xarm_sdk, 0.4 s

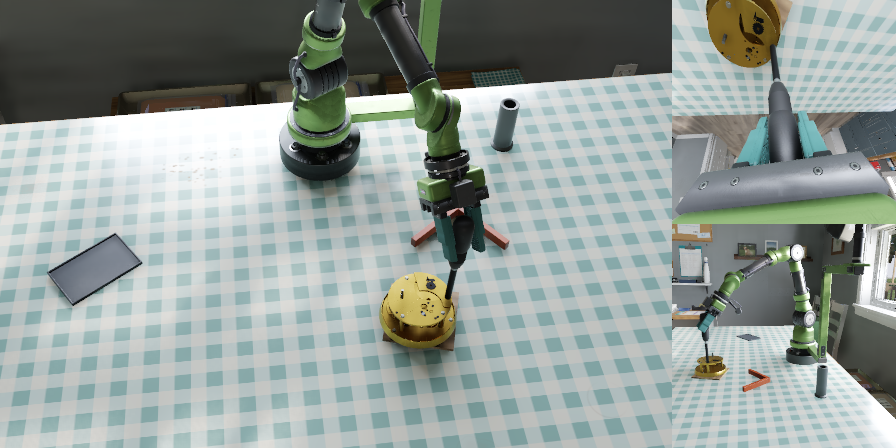R 459 185 978, 55 16 -82, -28 96 0, 39. Camera 1229 -98 1974, -64 7 -76, 11 99 0
arm.set_servo_cartesian([458.8, 185.2, 977.7, -179.8, 35.2, -163.4])
arm.set_gripper_position(351)

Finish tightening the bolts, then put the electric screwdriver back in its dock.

arm.set_servo_cartesian([458.7, 185.2, 973.5, -179.9, 35.2, -163.6])
arm.set_gripper_position(264)
